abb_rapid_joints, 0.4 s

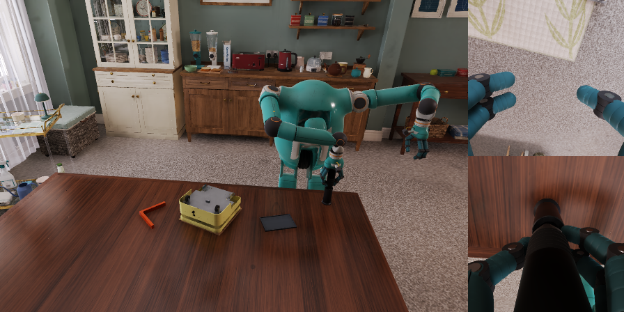R joints 88 18 -78 90 -98 85 -7, 371 77 114, -1 -2 -100, 12 -99 1, 21, tips 0 -19 146, 12 22 146, -12 16 147. L joints 16 104 -2 114 105 -90 38, 329 441 272, 0 0 -100, -98 -18 0, 60, tips 0 39 138, 12 -38 138, -12 -38 138. Torso joints 486. Base. Camera 1704 -272 922, -89 -9 -46, -10 99 1
T_ROB_R: MoveAbsJ [87.8,17.9,-78.5,90.3,-98.4,85.2,-7.1], vmax, fine, tool0;
T_ROB_R: g_MoveTo 21.2;
T_ROB_R: Set_thumb [0.0,-19.3,145.6];
T_ROB_R: Set_index [11.5,22.1,146.3];
T_ROB_R: Set_middle [-11.5,15.9,146.6];
T_ROB_L: MoveAbsJ [15.5,103.6,-1.7,114.1,104.9,-90.0,37.6], vmax, fine, tool0;
T_ROB_L: g_MoveTo 59.6;
T_ROB_L: Set_thumb [0.0,39.2,137.7];
T_ROB_L: Set_index [11.5,-37.5,138.5];
T_ROB_L: Set_middle [-11.5,-37.5,138.3];
Set_torso [485.7];
Set_base [0.0,0.0,0.0];

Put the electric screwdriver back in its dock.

T_ROB_R: MoveAbsJ [87.4,17.9,-78.9,90.4,-98.9,84.8,-6.9], vmax, fine, tool0;
T_ROB_R: g_MoveTo 6.5;
T_ROB_R: Set_thumb [0.0,10.7,130.5];
T_ROB_R: Set_index [11.5,-7.7,131.4];
T_ROB_R: Set_middle [-11.5,-1.8,139.4];
T_ROB_L: MoveAbsJ [15.3,103.7,-1.5,114.1,105.0,-89.9,37.6], vmax, fine, tool0;
T_ROB_L: Set_thumb [0.0,38.5,136.9];
T_ROB_L: Set_index [11.5,-37.8,138.5];
T_ROB_L: Set_middle [-11.5,-37.8,138.3];
